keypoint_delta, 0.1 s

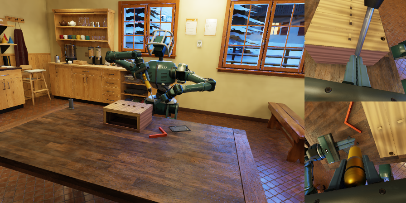R -34 244 1462, 40 89 -22, -76 45 46, 31. L 47 403 1415, -70 60 38, 48 0 88, 1. Base. Camera 1369, 1 27 96, 100 -5 0

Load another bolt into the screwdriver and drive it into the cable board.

R500498500476514514523486486 L501500500497501496501501503 B500500500
